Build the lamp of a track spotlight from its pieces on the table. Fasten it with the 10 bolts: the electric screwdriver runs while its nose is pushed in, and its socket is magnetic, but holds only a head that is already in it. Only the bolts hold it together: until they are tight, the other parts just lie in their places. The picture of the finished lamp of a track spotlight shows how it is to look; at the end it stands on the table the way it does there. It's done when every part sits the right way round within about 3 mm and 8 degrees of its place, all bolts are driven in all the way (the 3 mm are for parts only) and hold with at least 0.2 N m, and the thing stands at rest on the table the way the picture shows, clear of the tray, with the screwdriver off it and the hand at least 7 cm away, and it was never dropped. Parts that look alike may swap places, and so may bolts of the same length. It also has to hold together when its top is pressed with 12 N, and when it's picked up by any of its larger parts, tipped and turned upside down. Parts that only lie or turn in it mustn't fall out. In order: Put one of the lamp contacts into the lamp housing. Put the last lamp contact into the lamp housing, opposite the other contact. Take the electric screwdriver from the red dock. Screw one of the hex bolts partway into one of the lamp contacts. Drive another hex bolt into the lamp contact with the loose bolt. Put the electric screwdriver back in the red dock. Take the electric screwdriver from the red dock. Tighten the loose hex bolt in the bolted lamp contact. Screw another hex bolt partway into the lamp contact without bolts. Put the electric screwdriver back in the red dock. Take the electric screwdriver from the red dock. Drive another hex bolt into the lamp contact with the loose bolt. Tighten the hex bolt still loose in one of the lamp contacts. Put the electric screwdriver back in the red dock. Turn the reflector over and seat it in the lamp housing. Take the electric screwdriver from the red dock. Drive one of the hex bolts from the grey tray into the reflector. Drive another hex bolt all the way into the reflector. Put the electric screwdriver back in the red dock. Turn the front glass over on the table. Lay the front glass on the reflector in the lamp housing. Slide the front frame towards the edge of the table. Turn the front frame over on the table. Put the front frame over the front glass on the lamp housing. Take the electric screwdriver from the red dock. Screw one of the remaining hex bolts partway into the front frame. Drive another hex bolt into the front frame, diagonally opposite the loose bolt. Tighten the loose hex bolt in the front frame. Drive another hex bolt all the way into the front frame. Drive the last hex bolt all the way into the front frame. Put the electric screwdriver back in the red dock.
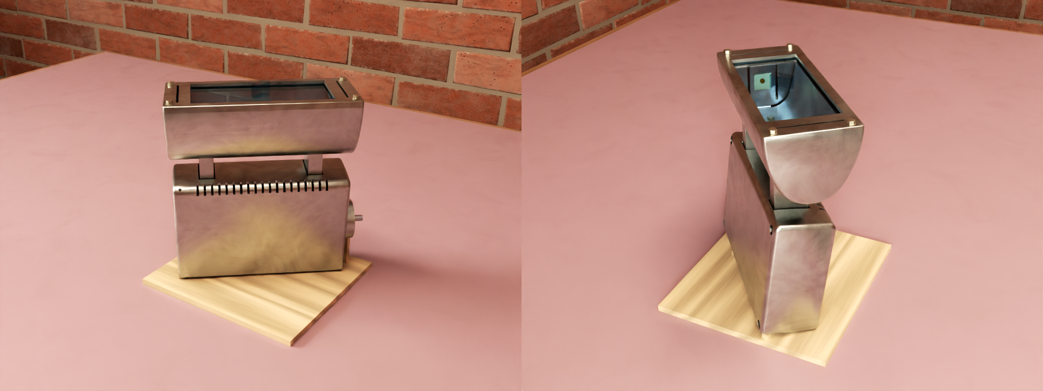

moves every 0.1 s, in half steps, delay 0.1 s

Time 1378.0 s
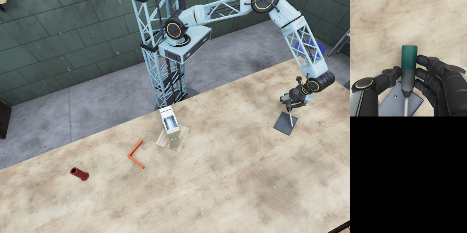C555 R660723421503595532599501487026t500474675i530523678m500523678r470523678e597594473

R491498476500508497500
R485498478499504499500
R484498480
R484498480
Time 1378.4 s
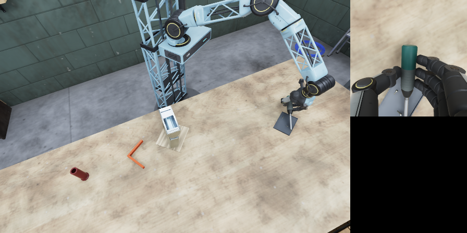C555 R659723416506595532598500481026t500474675i530523678m500523678r470523678e595594470

R485498481
R489498485
R495498494
hold
